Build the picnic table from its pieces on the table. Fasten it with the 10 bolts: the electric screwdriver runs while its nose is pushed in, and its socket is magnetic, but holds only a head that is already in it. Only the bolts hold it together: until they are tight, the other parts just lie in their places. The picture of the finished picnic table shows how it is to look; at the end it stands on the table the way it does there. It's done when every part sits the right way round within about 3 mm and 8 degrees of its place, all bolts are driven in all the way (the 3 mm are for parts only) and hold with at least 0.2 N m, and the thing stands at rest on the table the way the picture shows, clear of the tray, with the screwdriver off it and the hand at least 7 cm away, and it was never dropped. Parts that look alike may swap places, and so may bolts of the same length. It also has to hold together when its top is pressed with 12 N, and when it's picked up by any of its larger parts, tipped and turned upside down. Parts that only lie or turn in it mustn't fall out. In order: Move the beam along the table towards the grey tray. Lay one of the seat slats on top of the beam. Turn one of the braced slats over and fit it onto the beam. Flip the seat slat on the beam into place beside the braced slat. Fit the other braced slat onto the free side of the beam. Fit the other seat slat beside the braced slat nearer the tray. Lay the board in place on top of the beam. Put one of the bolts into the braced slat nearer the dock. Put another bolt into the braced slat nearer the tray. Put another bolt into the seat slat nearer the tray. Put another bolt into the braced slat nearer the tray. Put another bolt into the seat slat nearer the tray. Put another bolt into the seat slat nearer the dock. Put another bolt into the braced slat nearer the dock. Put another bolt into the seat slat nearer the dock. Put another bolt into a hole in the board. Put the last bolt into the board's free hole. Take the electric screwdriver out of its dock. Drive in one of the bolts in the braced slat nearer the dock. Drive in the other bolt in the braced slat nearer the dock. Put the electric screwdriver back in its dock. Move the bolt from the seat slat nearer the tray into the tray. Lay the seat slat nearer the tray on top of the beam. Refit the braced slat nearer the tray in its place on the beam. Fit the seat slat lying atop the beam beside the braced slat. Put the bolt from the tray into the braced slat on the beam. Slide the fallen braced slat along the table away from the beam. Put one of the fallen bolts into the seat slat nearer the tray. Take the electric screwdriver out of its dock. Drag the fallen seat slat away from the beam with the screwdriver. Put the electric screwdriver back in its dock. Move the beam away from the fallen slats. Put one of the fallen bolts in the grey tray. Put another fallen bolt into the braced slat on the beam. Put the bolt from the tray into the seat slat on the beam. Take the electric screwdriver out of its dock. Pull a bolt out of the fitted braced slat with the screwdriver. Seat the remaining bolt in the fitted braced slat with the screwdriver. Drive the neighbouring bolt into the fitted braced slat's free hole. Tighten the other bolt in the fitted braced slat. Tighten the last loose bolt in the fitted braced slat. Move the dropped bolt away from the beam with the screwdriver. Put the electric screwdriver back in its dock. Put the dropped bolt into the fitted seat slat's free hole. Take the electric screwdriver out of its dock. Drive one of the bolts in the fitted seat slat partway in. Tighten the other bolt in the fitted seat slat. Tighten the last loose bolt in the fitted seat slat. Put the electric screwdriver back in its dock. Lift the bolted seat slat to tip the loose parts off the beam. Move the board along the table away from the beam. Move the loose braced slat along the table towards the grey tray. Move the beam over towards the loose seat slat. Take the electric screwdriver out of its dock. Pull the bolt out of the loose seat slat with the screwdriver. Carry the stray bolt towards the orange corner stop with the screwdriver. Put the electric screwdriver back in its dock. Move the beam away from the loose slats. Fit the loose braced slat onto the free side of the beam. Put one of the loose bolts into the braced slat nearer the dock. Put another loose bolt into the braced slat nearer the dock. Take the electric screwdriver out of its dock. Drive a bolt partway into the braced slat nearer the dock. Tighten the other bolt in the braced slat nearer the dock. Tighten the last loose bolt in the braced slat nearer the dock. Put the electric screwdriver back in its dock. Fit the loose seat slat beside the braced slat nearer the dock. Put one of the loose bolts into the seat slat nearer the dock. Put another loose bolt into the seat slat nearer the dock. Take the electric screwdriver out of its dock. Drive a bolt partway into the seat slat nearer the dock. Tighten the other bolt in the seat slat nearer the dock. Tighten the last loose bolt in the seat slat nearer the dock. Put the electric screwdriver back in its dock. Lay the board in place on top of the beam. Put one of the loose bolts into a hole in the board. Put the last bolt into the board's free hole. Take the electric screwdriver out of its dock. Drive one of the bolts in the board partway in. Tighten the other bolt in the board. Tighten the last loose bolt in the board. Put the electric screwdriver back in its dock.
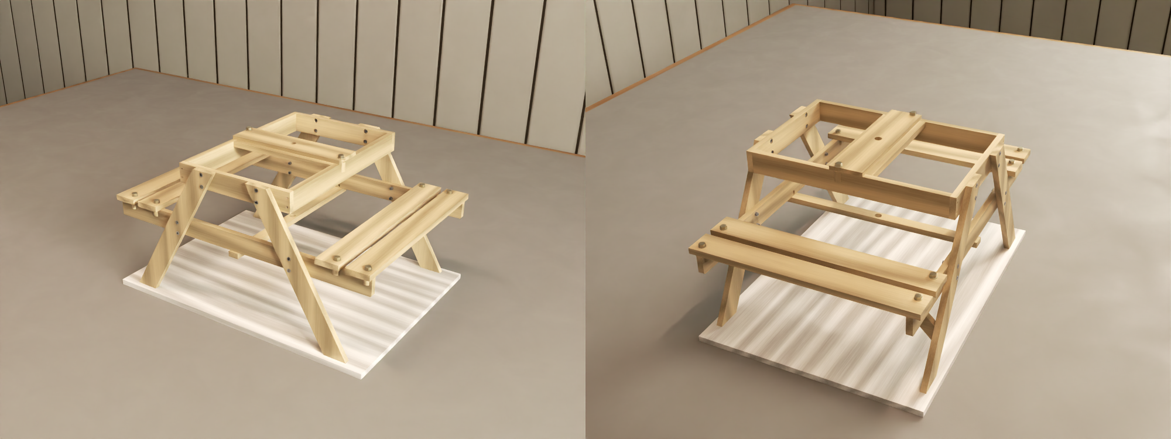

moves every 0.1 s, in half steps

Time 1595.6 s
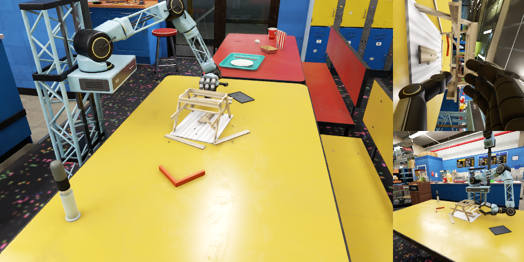C530 R512652634483499402500400501024t500475676i530522678m500522678r470522678e464554692

R500500500
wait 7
R499500497
R497502489
R494502481
R495500472
